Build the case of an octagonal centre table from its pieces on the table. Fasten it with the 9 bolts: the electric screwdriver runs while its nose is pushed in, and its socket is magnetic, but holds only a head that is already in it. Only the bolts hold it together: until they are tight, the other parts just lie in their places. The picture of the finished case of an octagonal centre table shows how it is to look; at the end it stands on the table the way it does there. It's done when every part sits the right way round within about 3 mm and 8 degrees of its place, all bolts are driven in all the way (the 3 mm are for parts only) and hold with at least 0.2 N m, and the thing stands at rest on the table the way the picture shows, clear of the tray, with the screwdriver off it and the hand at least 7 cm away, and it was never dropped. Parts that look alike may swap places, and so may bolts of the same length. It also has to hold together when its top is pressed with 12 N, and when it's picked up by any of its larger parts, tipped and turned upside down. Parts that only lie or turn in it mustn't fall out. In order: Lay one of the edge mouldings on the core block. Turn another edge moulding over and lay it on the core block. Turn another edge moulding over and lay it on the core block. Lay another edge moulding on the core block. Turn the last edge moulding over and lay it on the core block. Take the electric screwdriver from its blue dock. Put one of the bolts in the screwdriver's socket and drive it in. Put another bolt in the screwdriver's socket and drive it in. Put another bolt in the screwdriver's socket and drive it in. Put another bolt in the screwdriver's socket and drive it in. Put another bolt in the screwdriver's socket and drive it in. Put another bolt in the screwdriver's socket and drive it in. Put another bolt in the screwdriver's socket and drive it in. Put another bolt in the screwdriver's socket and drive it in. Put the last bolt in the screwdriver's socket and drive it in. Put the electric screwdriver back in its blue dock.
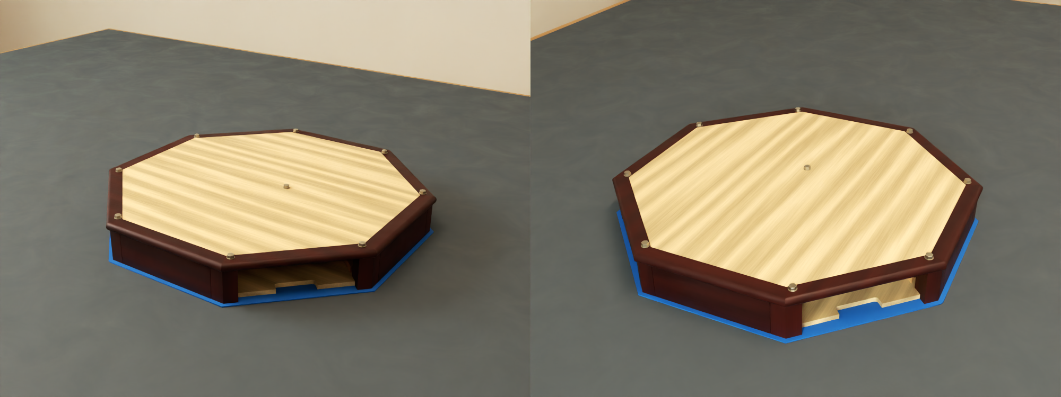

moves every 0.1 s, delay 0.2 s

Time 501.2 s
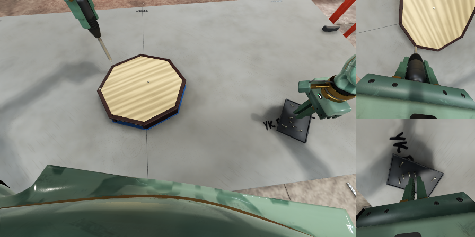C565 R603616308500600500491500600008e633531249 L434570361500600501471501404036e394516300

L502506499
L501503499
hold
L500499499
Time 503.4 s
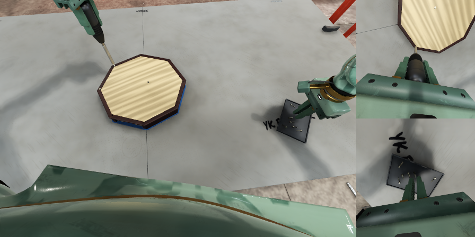C565 R603618308500600500491500600008e633531249 L435575361500600501471501404036e394518300

R500508500 L500501500
R500506499 L500502499
R500503500 L500502499
R500502500 L500502499
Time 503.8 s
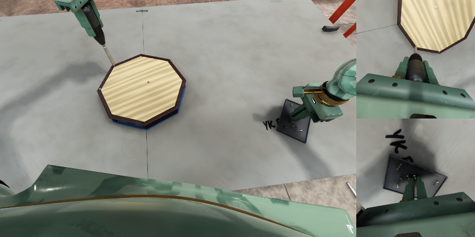C565 R603622308500600500490500599008e633534250 L435577361500600501471501404036e394519301

L500502500
L500502500
L500502500
hold
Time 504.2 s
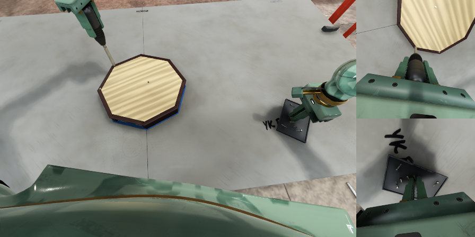C565 R603623308500600500490500599008e633534250 L435577361500600501471501404036e394519301

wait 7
L500502500
R500501500500500500492
L500503500
hold
hold
hold
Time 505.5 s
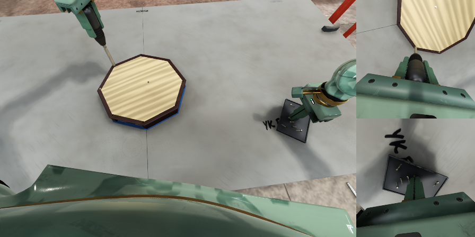C565 R603623308500600500490500600002e633534250 L435577361500600501471501404036e394519301

hold
L500503500
R500499500
R499496500
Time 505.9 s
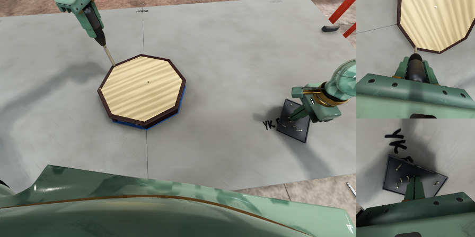C565 R603623308500600500490500600002e633534250 L435577361500600501471501404036e394519301

R498488500
R495480500500501502500 L499503500
R483477502501503508500
R468479504501504515500
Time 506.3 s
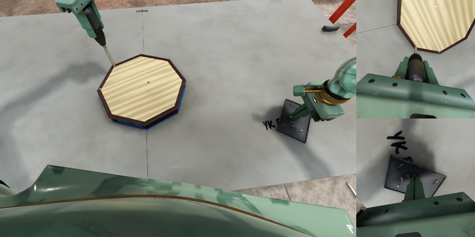C565 R602618308499600501490499600002e633533249 L435577361500600501471500404036e394519301

R455479506502506521500 L500504500
R447478507502507525500
R444477507501507527500
R444477507500506527500 L499503499
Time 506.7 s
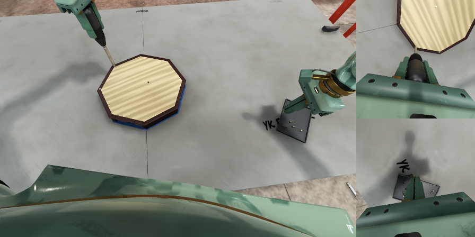C565 R584609310472596504500496600002e633532248 L435578361500600500471500404036e394519301

R445477506500506527500
R447478506500506527500
R457481505500505522500 L500504500
R470487504500503516500
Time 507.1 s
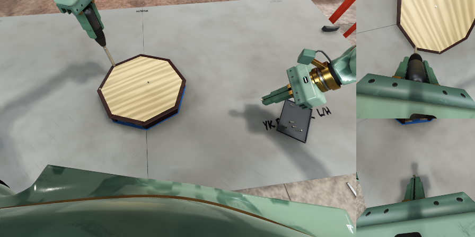C565 R561599313439578508510498599002e633535250 L435578361500600501471501404036e394519301

R484493502500502509500
hold
hold
L499504500
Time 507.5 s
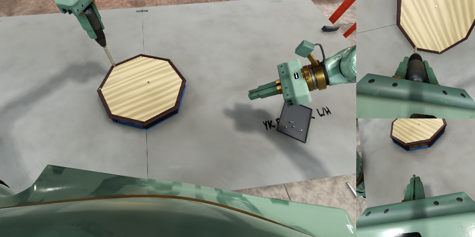C565 R553595314428569510513500599002e632537251 L435578361500600501471501404036e394519301

hold
hold
L500504499
hold
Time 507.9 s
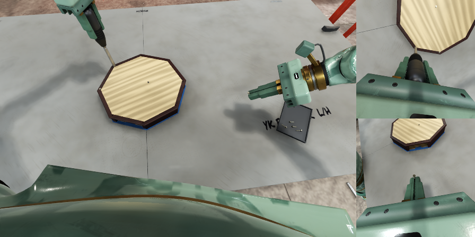C565 R553596314428569510513500599002e632537251 L435578361500600501471501404036e394520301

hold
hold
L499504500
hold
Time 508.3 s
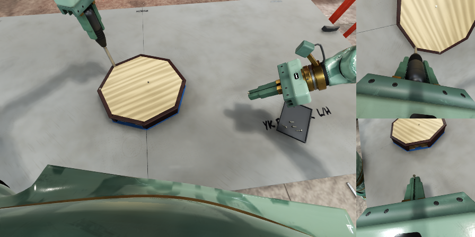C565 R553596314428569510513500599002e632537251 L435578361500600501471501404036e394520301

hold
hold
hold
hold
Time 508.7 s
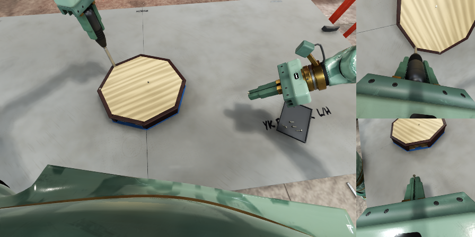C565 R553596314428569510513500599002e632537251 L435578361500600501471501404036e394520301

hold
hold
hold
hold
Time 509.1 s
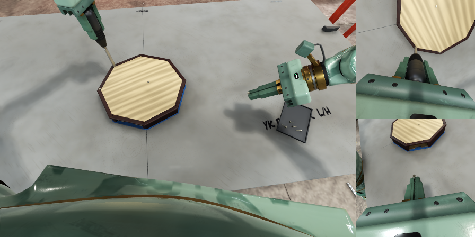C565 R553596314428569510513500599002e632537251 L435579361500600501471501404036e394520301

hold
hold
hold
hold
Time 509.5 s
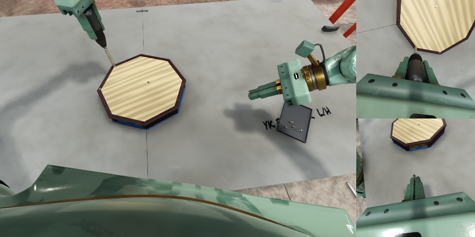C565 R553596314428569510513500599002e632537251 L435579361500600501471501404036e394520301

L500503500500501501500
hold
hold
hold
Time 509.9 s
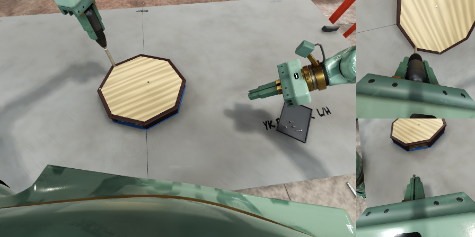C565 R553596314428569510513500599002e632537251 L435579361499600500472500404036e394520301

hold
hold
hold
hold
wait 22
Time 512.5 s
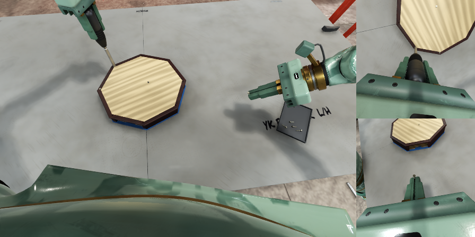C565 R553596314428569510513500599002e632537251 L435579361499600500471500404036e394520301

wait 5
L499502499
L499500499
L499497500
L499495500500500500500
L500490499
L503484497
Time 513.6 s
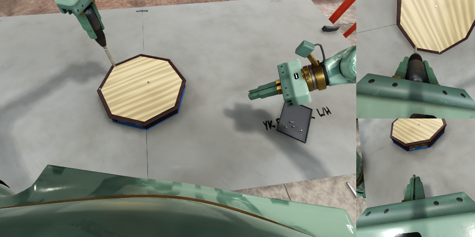C565 R553596313428569510513500599002e632537250 L435578361500600500471500404036e394519301

L510482494500501498500
L519484491499501496500
L528488486499502494500
L535491482499503493500
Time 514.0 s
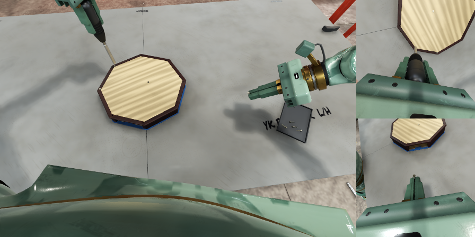C565 R553596314428569510513500599002e632537251 L439572359503600500471501404036e395517300

L536492481499503492500
L536492481499502492500
L536492481499502491500
L537492480499503491500e503501502
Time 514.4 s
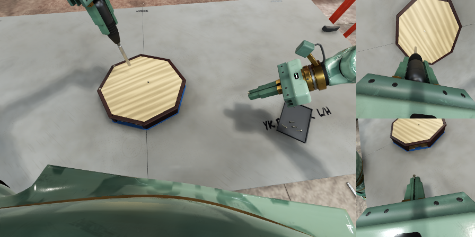C565 R553596314428569510513500599002e632537251 L454569352513599499468503405036e395517301

L536493480500503492500
L536493481500502492500
L537494481499502492500
L538494480499502491500
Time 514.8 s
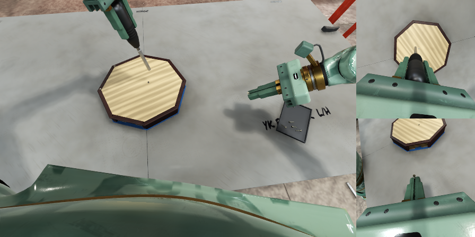C565 R553596314428569510513500599002e632537251 L470566344525597498465507407036e398519303

L537494480500502491500
L537494480500503491500
L538494481500503492500
R499500500 L539495481499502492500
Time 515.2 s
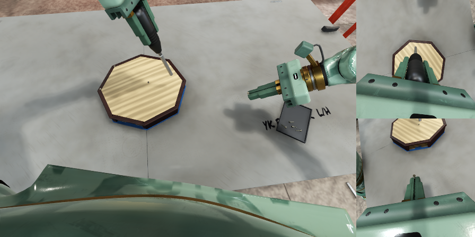C565 R553596314428569510513500599002e632537251 L486564336536593496462511408036e401522306

R495502501 L538495480500502491500
R488504502 L536496481500502491500
R481506504e494500518 L537496481500503491500
R478506505 L537496481500502491500e517505508
